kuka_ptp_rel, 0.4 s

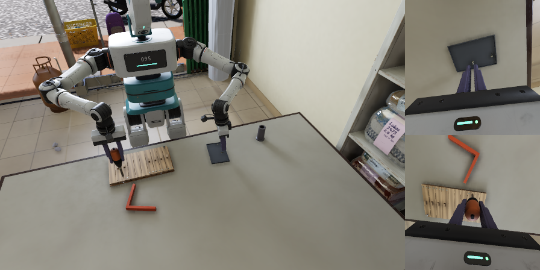R joints 89 38 -88 85 -91 91 -135, 525 -210 921, 0 0 -100, 3 -100 0, 37. L joints 63 52 -74 96 -111 88 -57, 478 311 811, 2 9 -100, -99 16 -1, 10. Torso joints 357. Base. Camera 1398 -36 1761, -73 18 -66, 26 97 -2

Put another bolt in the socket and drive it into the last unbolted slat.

R: PTP_REL {A1 -0.04, A2 -0.16, A3 -0.02, A4 -0.21, A5 -0.03, A6 -0.04, A7 -0.05}
R: GRIP(27.5)
L: PTP_REL {A1 -0.48, A2 -0.05, A3 -0.40, A4 -1.02, A5 -0.43, A6 -0.43, A7 -0.93}
L: GRIP(9.8)
